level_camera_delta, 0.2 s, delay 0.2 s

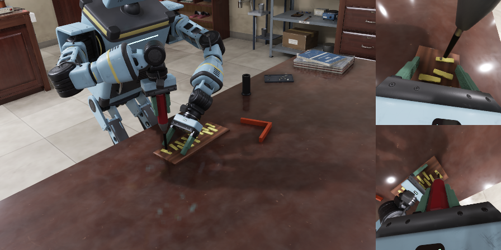R -136 540 1100, -1 100 0, -92 -1 -39, 33. L -110 704 1116, -54 63 -56, -72 0 69, 89. Base. Camera 731, -4 48 88, 100 8 0

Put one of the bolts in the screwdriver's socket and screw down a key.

R479502504500500500467 L500503501501500500500
